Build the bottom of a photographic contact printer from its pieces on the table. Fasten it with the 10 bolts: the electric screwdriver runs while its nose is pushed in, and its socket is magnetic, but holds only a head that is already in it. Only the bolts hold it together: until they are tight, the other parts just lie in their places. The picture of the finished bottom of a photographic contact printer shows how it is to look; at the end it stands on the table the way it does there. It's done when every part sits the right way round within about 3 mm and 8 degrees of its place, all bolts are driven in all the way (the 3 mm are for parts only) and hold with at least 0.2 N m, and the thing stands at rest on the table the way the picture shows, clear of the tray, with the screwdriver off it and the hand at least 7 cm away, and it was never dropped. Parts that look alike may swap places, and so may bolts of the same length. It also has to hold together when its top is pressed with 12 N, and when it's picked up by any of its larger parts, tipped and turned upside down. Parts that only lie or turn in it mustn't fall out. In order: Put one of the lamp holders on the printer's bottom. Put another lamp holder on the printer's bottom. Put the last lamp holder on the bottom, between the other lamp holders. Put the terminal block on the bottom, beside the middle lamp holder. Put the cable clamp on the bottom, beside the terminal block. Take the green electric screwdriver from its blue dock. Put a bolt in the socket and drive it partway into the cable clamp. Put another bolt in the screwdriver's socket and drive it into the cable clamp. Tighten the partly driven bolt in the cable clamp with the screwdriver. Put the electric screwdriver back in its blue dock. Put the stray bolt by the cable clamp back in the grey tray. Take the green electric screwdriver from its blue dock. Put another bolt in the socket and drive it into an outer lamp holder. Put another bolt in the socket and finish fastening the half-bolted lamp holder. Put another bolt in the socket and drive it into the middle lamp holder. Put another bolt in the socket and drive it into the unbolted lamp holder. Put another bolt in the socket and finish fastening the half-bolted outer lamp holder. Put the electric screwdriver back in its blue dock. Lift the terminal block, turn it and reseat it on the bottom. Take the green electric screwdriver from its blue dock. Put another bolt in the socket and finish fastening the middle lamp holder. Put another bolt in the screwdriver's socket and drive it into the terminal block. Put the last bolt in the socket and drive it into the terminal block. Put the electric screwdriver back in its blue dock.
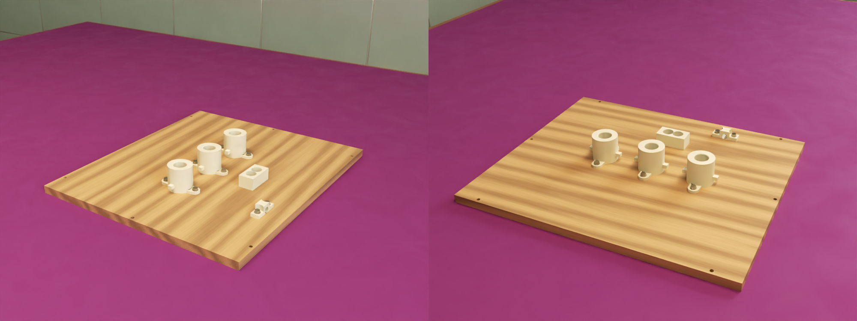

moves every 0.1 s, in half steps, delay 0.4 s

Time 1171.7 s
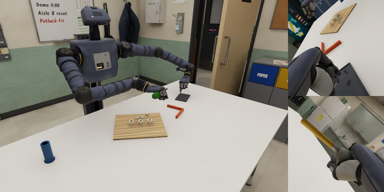C523 R531615489550581469581444485000t536563603i519534572m506533572r491528569l479528568e420591462 L578639589489598483552520583000t521456585i517449625m506457574r490460566l477461559e532568642

hold
hold
hold
hold
